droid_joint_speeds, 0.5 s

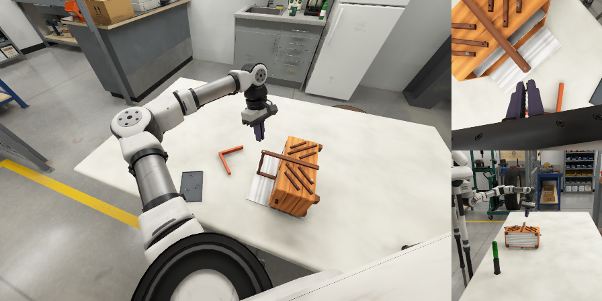R joints -21 95 85 95 67 92 80, 652 -271 214, -29 -13 -95, -40 92 0, 6. Torso joints 639. Base. Head -16 49. Camera 245 -21 667, 63 -18 -76, -27 -96 0

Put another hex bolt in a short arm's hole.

[0.64, 0.17, 0.11, -0.29, 0.26, 0.01, 0.06, 0.97, 0.000, 0.000, 0.000, 0.000, 0.00, 0.00]
